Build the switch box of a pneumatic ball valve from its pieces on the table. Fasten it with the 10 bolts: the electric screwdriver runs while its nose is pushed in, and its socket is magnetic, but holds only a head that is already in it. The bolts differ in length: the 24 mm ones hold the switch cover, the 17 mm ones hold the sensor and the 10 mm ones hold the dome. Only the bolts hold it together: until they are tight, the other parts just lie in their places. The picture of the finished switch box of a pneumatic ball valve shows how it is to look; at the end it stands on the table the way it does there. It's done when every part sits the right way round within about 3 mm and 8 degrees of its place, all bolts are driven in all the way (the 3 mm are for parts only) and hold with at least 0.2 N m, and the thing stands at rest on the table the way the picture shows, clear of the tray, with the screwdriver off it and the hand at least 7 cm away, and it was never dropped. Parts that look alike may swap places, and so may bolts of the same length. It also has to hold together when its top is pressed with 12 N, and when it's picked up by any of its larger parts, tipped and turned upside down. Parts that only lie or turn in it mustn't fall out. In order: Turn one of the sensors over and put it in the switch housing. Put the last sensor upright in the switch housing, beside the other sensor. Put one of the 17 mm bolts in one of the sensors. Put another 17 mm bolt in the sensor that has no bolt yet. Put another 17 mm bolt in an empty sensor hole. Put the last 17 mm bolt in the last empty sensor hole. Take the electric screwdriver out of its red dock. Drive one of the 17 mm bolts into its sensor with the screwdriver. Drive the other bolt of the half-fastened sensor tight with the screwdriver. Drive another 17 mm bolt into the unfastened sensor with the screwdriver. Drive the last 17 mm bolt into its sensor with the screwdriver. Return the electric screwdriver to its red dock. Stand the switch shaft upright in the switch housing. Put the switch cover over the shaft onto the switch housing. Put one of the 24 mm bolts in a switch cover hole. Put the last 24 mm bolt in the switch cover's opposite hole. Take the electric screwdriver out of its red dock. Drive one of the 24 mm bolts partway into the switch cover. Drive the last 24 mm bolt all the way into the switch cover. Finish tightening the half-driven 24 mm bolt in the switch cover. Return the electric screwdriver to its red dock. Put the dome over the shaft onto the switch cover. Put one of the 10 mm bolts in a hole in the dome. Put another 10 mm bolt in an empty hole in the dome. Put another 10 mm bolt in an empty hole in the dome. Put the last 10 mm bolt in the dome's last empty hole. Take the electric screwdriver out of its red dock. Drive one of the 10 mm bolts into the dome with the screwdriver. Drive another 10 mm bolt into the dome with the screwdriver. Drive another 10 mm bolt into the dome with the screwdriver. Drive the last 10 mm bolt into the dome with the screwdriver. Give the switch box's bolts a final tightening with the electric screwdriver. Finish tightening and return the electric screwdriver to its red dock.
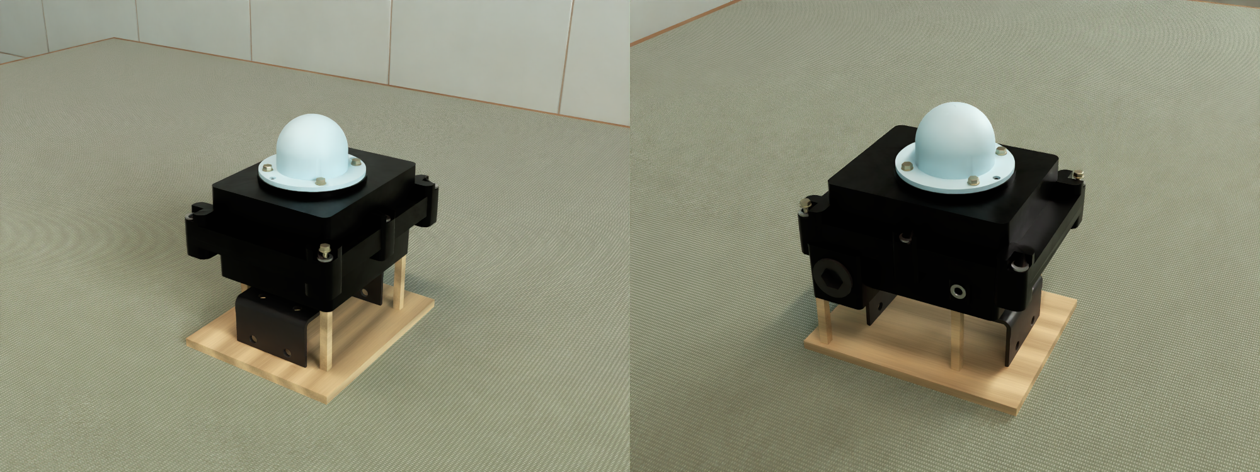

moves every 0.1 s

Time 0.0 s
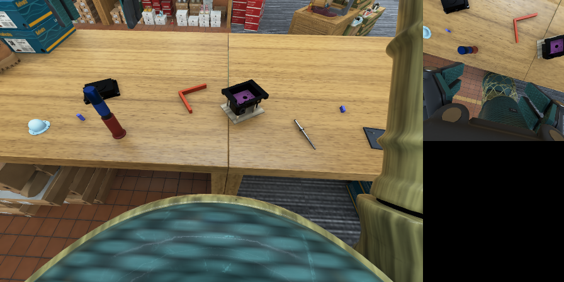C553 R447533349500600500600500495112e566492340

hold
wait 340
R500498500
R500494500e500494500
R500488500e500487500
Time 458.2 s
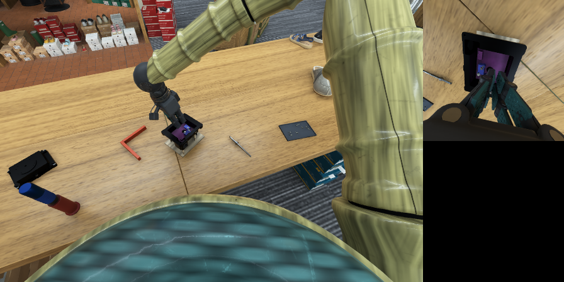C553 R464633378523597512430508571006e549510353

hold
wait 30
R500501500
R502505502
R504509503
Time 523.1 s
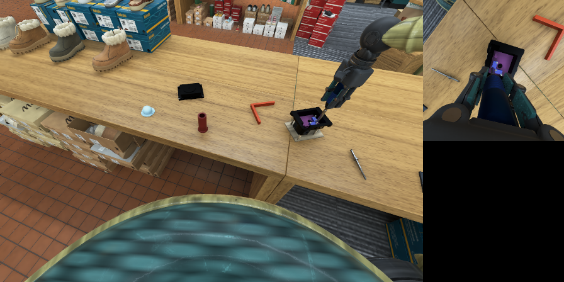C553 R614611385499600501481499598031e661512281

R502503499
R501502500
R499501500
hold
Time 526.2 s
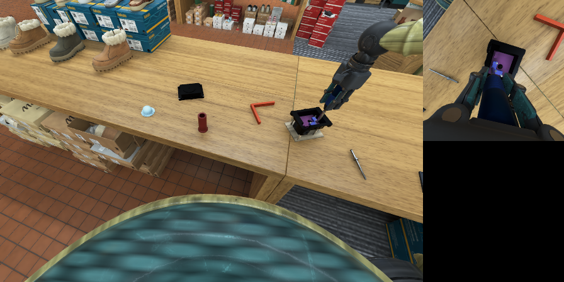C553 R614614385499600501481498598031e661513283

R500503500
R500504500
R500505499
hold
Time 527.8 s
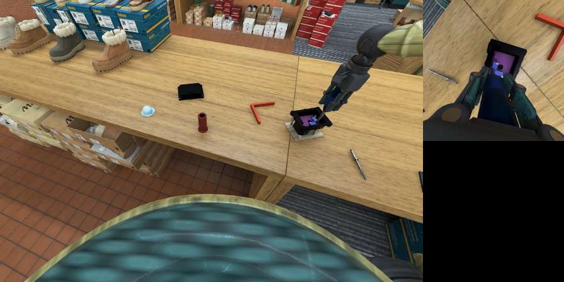C553 R614615385499600501481499598031e661513283

hold
R500505500
R500506500
hold
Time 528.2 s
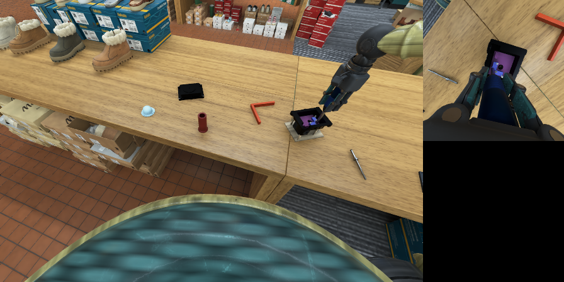C553 R614616385499600501481498598031e661513283

hold
hold
hold
hold
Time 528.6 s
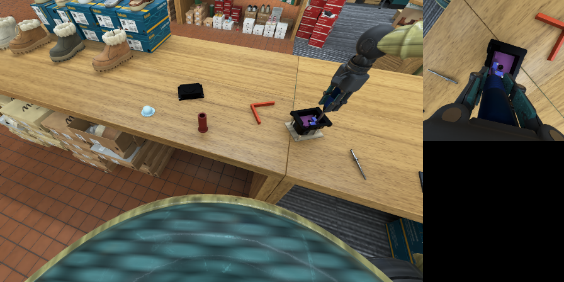C553 R614616385499600501481498598031e661513283

hold
hold
hold
R500505500
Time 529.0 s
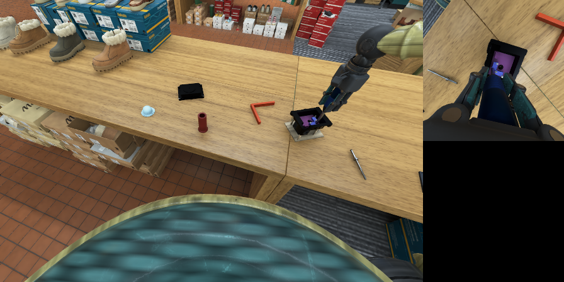C553 R614616385499600501481498598031e661513283

hold
hold
R500505500
R500506500
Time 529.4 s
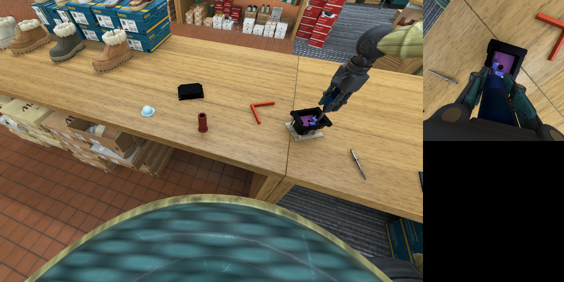C553 R614616385499600501481498598031e661513283

hold
hold
hold
hold
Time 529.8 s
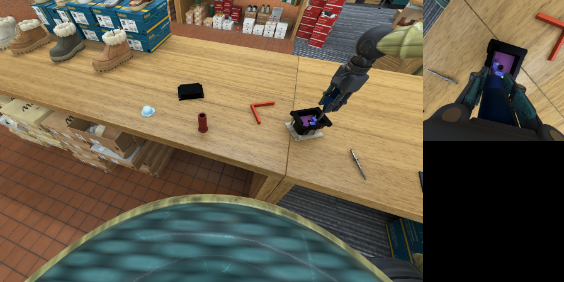C553 R614616385499600501481498598031e661513283

hold
R500506500
hold
hold
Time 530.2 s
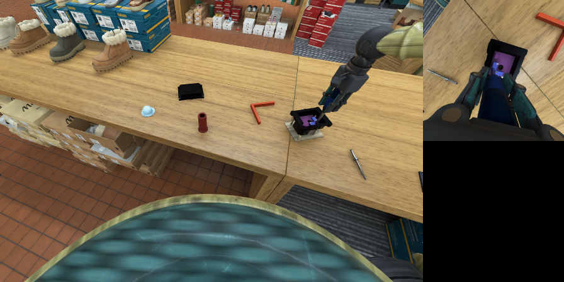C553 R614616385499600501481498598031e661513284

hold
hold
hold
hold
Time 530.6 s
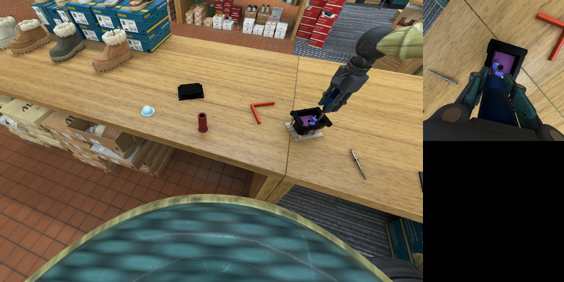C553 R614617385499600501481498598031e661513284

R500506501
hold
hold
R500505500
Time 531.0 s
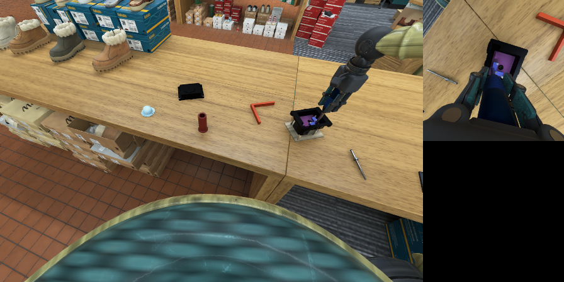C553 R614617385499600501481499598031e661513284

hold
hold
R500505500
hold
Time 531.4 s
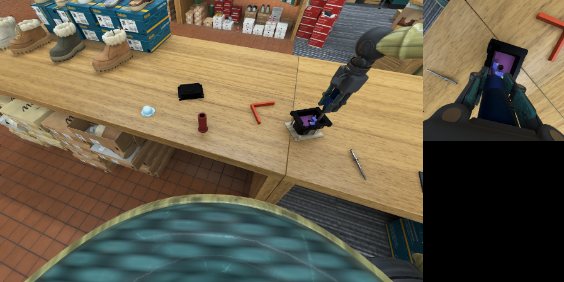C553 R614617385499600501480498598031e661513284

hold
R500506500
hold
hold
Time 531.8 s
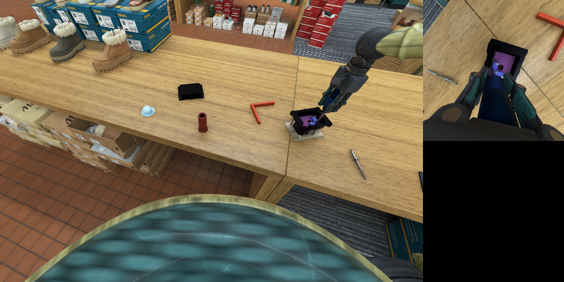C553 R614617385499600501481498598031e661513284

hold
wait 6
Re476466509
hold
R499505501
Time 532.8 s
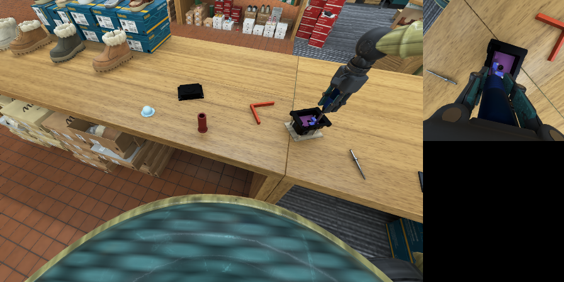C553 R614617385498600502481498598031e655505286

hold
hold
hold
hold
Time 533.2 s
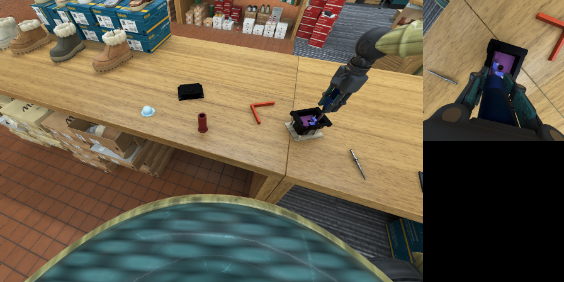C553 R614617385498600501481498598031e655505286

hold
hold
hold
R500501500
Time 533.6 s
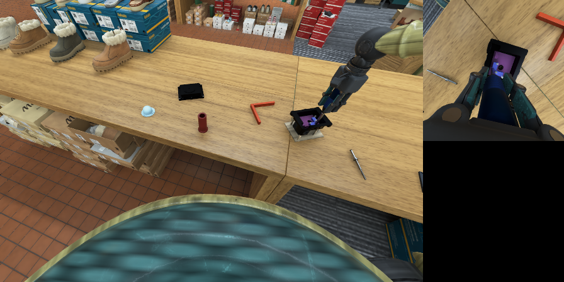C553 R614617385499600501481499598031e655504286

R500496500
R500492500
R500489501
R498480504
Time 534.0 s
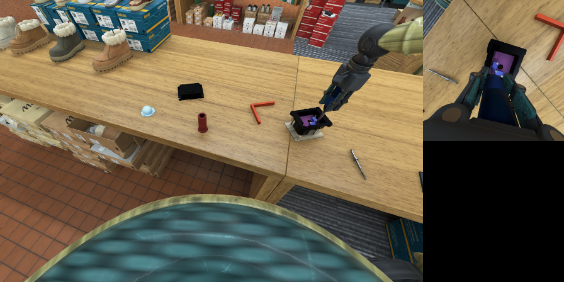C553 R614614385498600501482498598031e655503284

R496476506
R495486507
R496500508
R498506505
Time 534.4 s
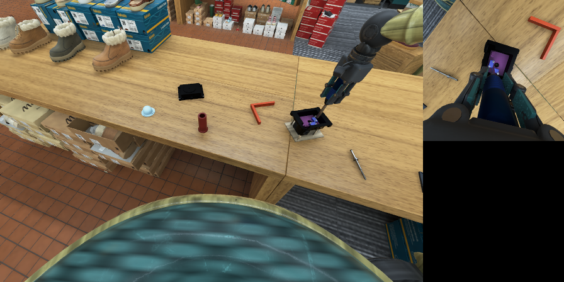C553 R613609388499600501481498598031e653501286

hold
hold
hold
hold
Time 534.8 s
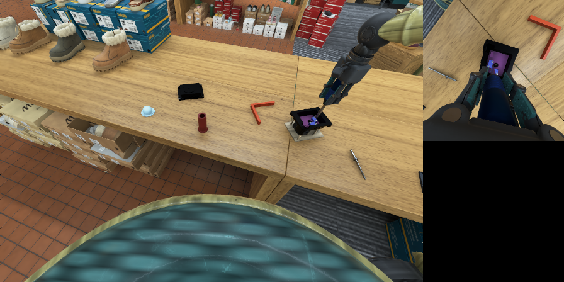C553 R613610389499600502481498598031e653501286

hold
hold
hold
hold
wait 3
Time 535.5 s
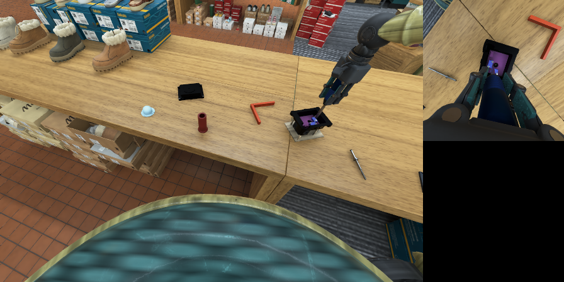C553 R613610389499600502481498598031e652501286

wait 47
R500499500
R502500500
R503502499
R504503499
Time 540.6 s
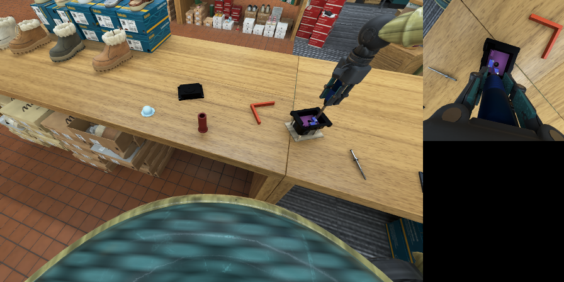C553 R614611389499600501481498598031e653502286

R503503500e504506499
R501502500
R500502500
R499502500
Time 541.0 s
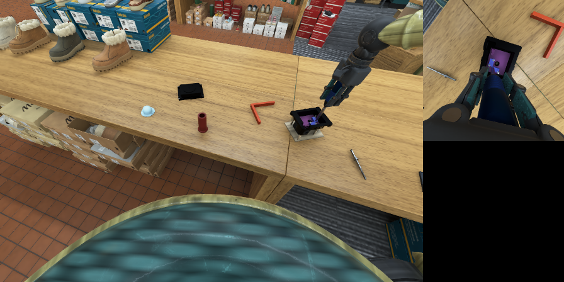C553 R615612389499600502481498598031e654503286

hold
hold
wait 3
R499499499
R499501499
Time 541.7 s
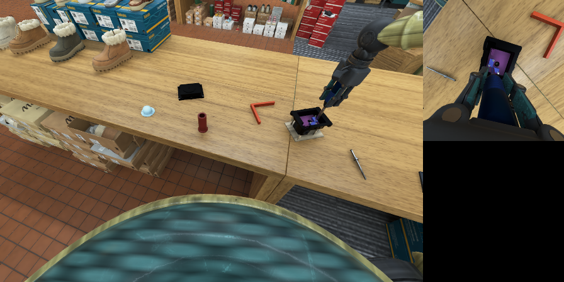C553 R615613389499600502481498598031e654503286

R499501499
R499501500
R499501500
R499502499
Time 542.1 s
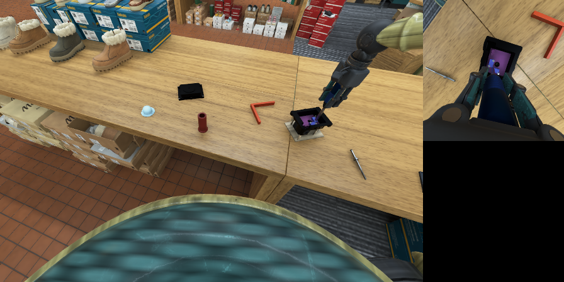C553 R614614389499600502481498598031e654504287

R499501499
hold
R500502500
hold
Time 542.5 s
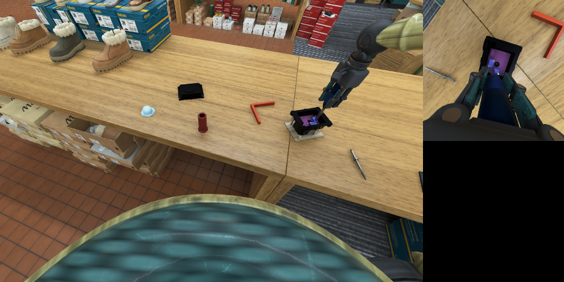C553 R615614389499600502481498598031e654504287

R500501501
hold
R499501501
R499502501
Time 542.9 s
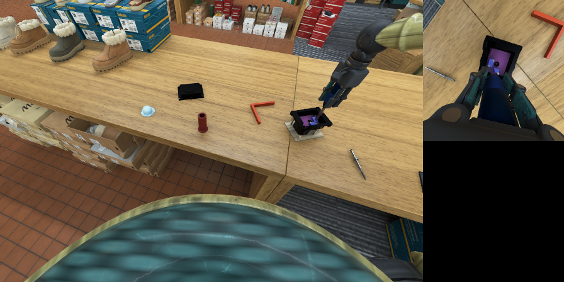C553 R615614389499600502481498598031e653503287

hold
R500501501
hold
R500501500
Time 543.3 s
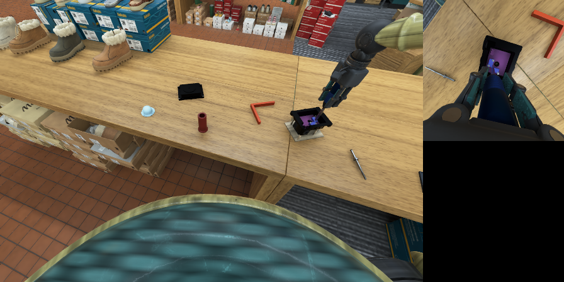C553 R615614389499600501481499598031e653503288

hold
hold
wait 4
R499503500
R499504499
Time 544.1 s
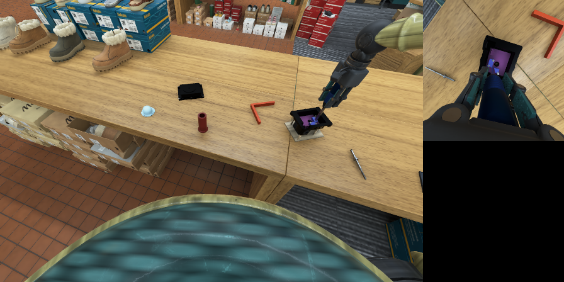C553 R615614389499600501481499598031e653503288

R500504500
R500504500
hold
hold
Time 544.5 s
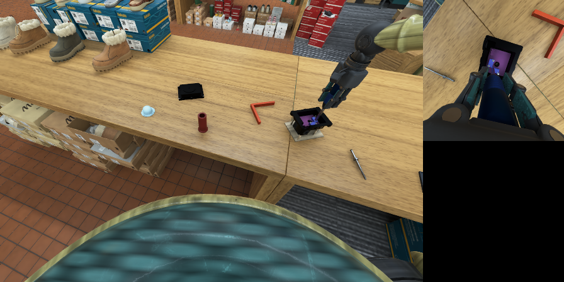C553 R615615389499600501481498598031e653504288

R500504500
hold
R499505500
hold
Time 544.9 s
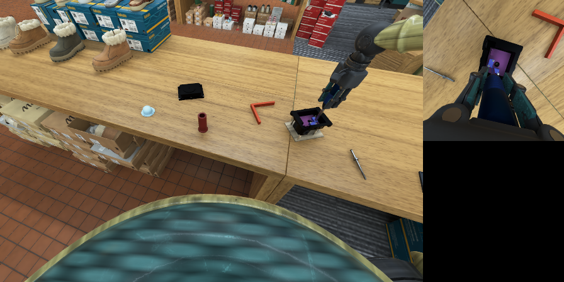C553 R615615389499600502481498598031e653504288

hold
R500505500
hold
hold
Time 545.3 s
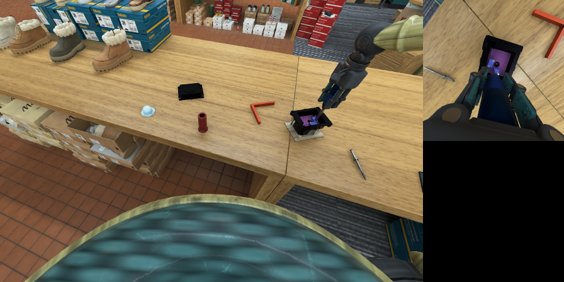C553 R615615389499600502481498598031e653504288

hold
R500505500
hold
hold
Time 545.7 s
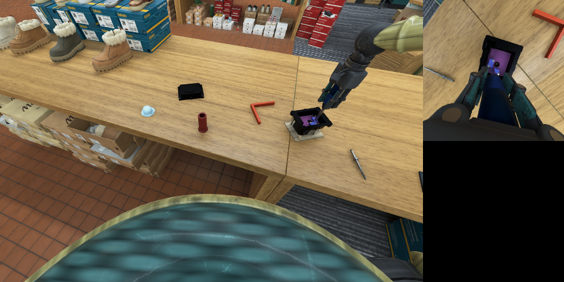C553 R615616389499600502481498598031e654504288

R500505500
hold
R499505500
hold
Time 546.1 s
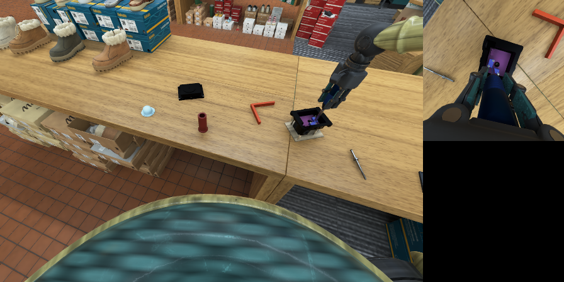C553 R615616389499600502481498598031e653504288

R500505500
R500505500
hold
hold
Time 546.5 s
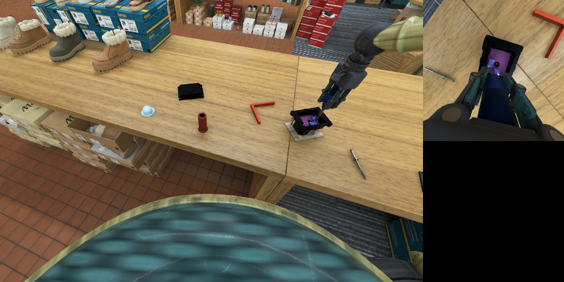C553 R615616389499600502481498598031e653504288

hold
hold
hold
R500505500
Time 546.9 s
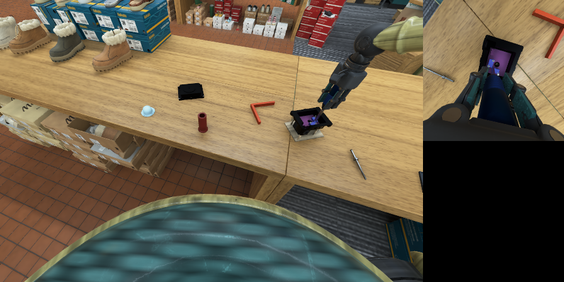C553 R615616389499600502481498598031e653504288

hold
R499505500
hold
R500505500
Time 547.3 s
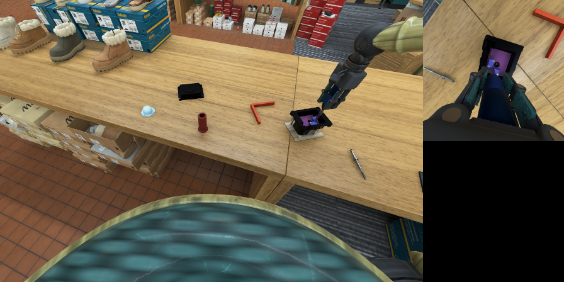C553 R615616389499600502481498598031e653504289

R500505500
hold
hold
R499506500
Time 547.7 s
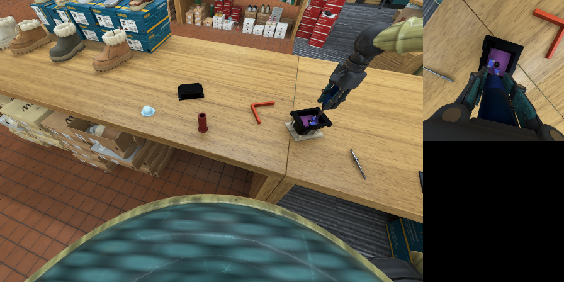C553 R615616389499600502481498598031e653504288

hold
R500505500
hold
R500505500
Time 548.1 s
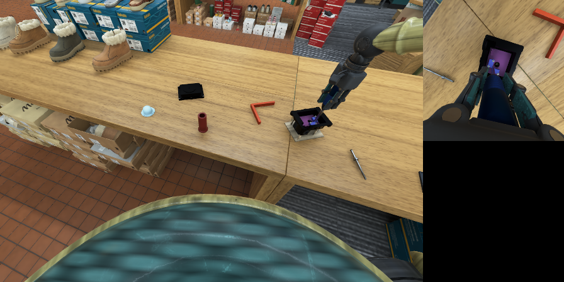C553 R615617389499600502481498598031e653504288

hold
R499505500
hold
R500505500
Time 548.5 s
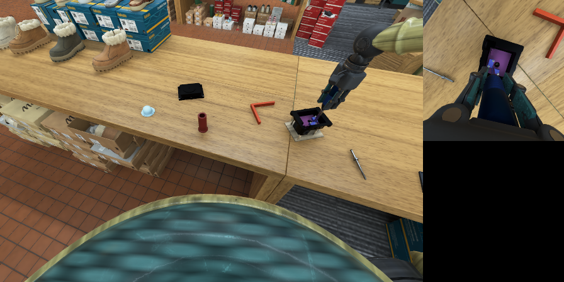C553 R615617389499600502481498598031e653504289

hold
hold
hold
hold
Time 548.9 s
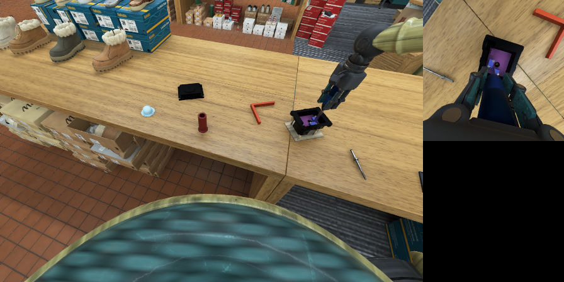C553 R615617389499600502481498598031e653504289

hold
Re450450519
hold
hold
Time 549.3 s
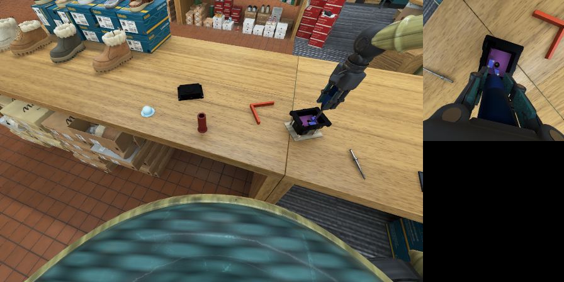C553 R614617390497600502481498598031e642493292

hold
hold
hold
R500505500
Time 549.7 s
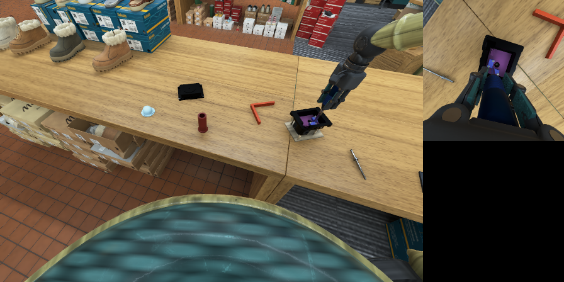C553 R614617389498600501481498598031e641491293

hold
hold
hold
hold
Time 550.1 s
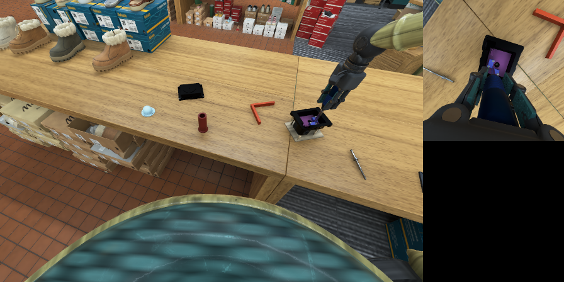C553 R615617389499600501481499598031e641491293

R500500500
R500494500
R500489500
R500486501
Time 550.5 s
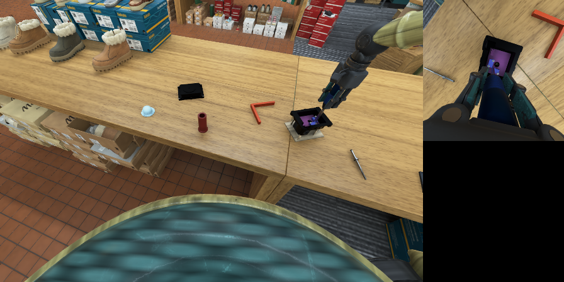C553 R615615389498600501482498598031e641490291

R499480508
R498480515
R498491515
R498503510
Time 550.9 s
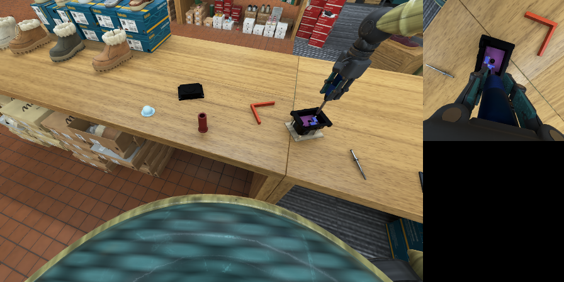C553 R615609394499600501481498598031e639489292

R499505504
R499501501
hold
hold
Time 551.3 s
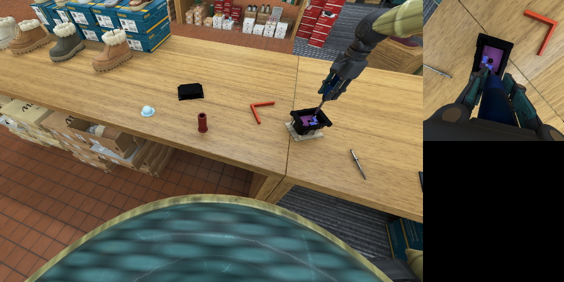C553 R614610395499600502481498598031e639490294

hold
hold
hold
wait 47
R501500499
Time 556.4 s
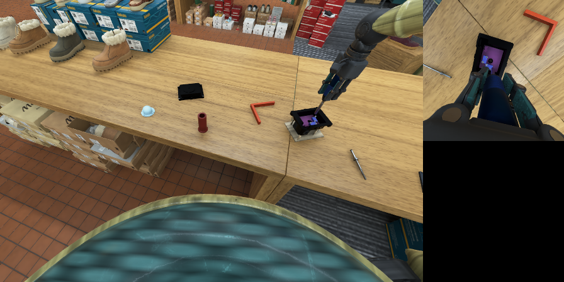C553 R614610395499600502481498598031e638490294

R503501499
R504502499500500501500
R503502499
R501502499
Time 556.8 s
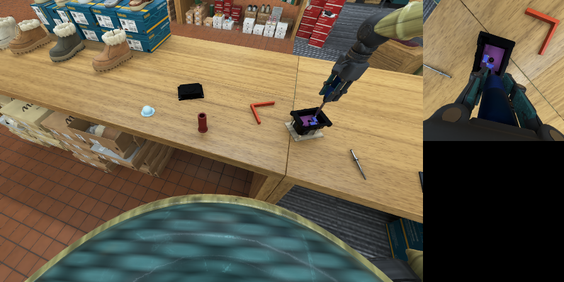C553 R616612395498600501481498598031e640491294

R500502499
R499502499
hold
hold
